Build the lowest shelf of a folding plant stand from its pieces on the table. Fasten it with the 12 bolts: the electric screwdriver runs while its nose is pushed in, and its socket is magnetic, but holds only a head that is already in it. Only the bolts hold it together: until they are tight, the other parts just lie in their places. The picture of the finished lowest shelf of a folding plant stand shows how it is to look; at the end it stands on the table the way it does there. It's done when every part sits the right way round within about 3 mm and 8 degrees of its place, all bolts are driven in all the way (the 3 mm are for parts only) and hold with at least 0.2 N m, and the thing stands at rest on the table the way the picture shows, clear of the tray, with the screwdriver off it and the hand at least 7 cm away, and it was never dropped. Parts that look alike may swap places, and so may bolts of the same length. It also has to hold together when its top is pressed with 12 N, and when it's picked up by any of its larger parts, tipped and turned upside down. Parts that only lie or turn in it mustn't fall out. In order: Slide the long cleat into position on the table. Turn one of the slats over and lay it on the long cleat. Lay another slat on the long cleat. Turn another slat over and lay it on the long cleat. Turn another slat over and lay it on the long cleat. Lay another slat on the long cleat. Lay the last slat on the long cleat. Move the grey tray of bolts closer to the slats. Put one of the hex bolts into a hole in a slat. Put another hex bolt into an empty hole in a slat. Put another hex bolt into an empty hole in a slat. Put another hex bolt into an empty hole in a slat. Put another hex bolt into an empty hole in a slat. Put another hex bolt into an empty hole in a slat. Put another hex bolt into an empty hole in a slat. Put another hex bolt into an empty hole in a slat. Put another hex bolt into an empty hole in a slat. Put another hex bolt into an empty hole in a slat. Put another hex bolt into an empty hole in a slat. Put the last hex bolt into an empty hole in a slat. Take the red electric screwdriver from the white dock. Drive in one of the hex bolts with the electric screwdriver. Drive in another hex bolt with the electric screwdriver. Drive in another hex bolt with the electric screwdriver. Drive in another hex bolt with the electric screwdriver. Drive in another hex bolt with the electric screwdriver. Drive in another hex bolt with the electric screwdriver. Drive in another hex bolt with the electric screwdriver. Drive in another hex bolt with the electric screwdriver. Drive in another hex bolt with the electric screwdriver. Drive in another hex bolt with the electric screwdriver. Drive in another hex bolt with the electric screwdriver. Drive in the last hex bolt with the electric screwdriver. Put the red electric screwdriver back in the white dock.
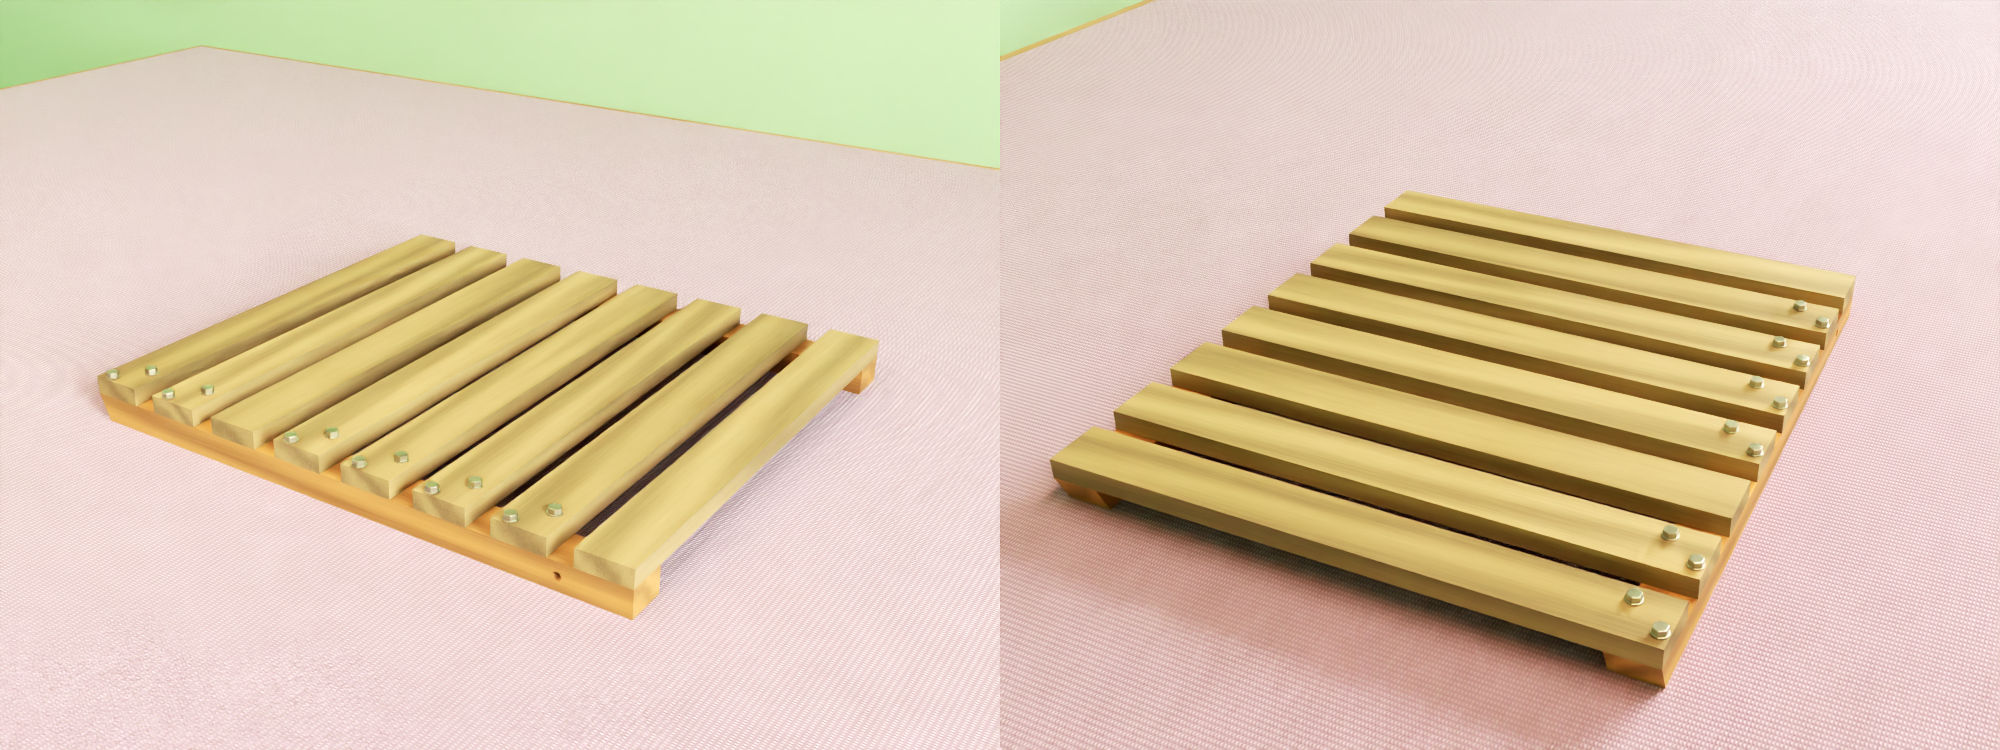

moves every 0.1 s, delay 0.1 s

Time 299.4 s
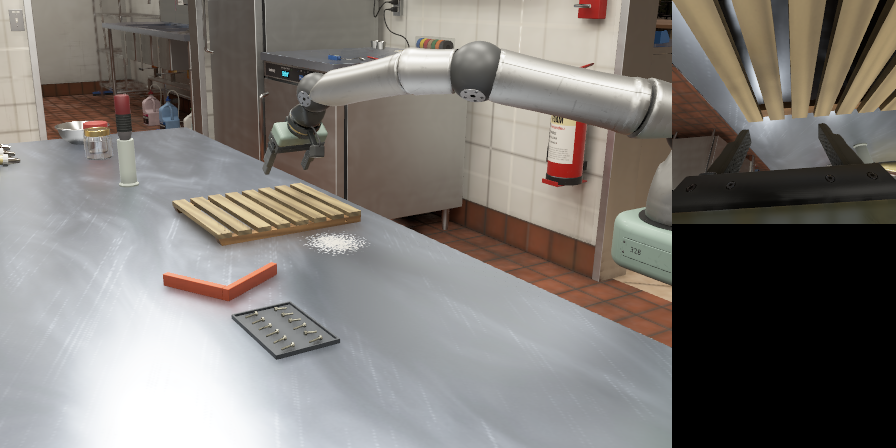C517 R468595651465578552413494450099e558532569

R504501449495500497500
R504500447494500496500
R503501447494500496500
R502502447495500496500
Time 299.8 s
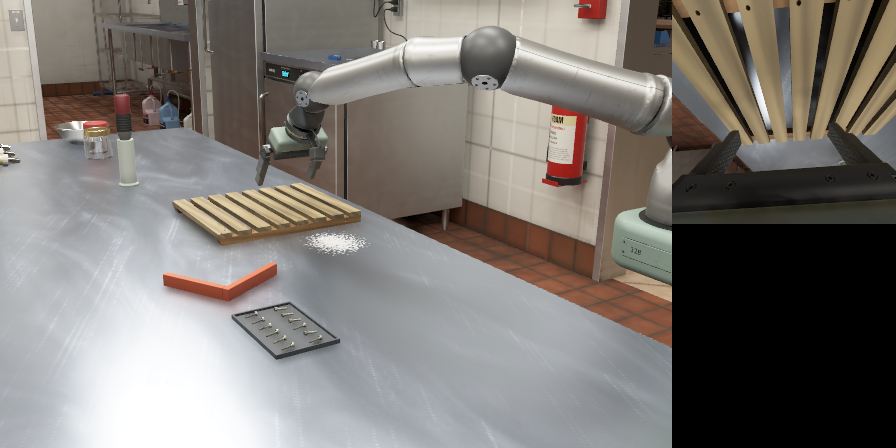C517 R469595628468583546413494451110e560525554

R503503447495500497500e505495470
R504504447494500497500
R506504448494500496500
R505503448495500496500
